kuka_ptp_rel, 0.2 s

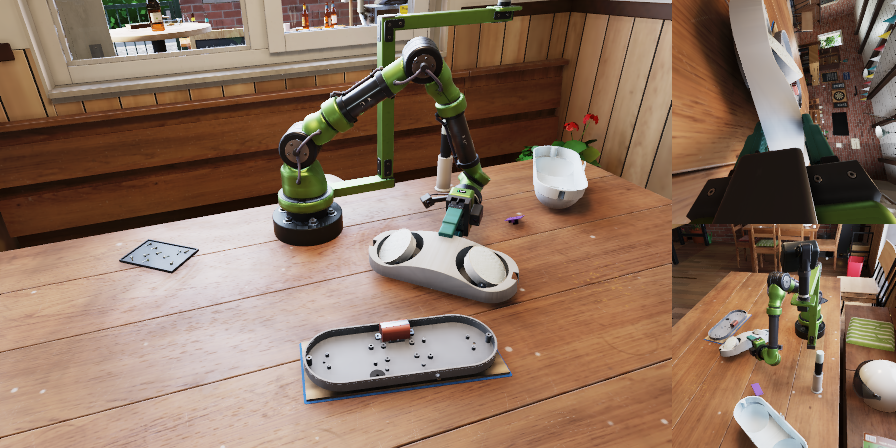R joints -64 51 11 108 -101 113 38, 265 228 60, 68 -68 -26, 18 -18 97, 50. Camera 967 -203 556, -84 24 -49, 30 95 -5

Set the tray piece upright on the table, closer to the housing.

PTP_REL {A1 -0.01, A2 5.06, A3 1.31, A4 -2.86, A5 -6.05, A6 7.97, A7 -1.71}
GRIP(38.2)
